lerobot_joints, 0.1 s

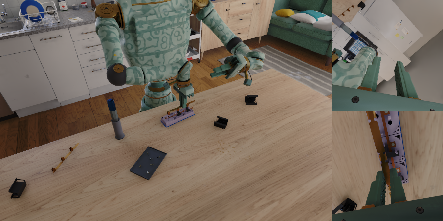R joints 67 16 -93 103 93 -105 27, 361 -13 846, 0 0 -100, -100 -8 0, 10. L joints 41 31 -33 89 146 -74 66, 494 60 1071, -1 -100 0, 51 0 86, 26. Torso joints 356. Base. Camera 1122 -447 1517, -71 31 -63, 44 90 -5
{"right_j1.pos": 67.4, "right_j2.pos": 15.7, "right_j3.pos": -92.7, "right_j4.pos": 102.8, "right_j5.pos": 93.4, "right_j6.pos": -104.6, "right_j7.pos": 27.0, "right_grip.pos": 9, "left_j1.pos": 40.9, "left_j2.pos": 30.7, "left_j3.pos": -33.3, "left_j4.pos": 89.3, "left_j5.pos": 146.3, "left_j6.pos": -73.6, "left_j7.pos": 66.5, "left_grip.pos": 23, "t1.pos": 356.0, "forward.pos": 0.0, "left.pos": 0.0, "turn_left.pos": 0.0}

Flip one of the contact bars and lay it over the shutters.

{"right_j1.pos": 66.0, "right_j2.pos": 15.5, "right_j3.pos": -93.2, "right_j4.pos": 102.2, "right_j5.pos": 90.3, "right_j6.pos": -103.6, "right_j7.pos": 26.5, "right_grip.pos": 0, "left_j1.pos": 40.9, "left_j2.pos": 30.7, "left_j3.pos": -33.3, "left_j4.pos": 89.3, "left_j5.pos": 146.3, "left_j6.pos": -73.7, "left_j7.pos": 66.5, "left_grip.pos": 23, "t1.pos": 356.0, "forward.pos": 0.0, "left.pos": 0.0, "turn_left.pos": 0.0}
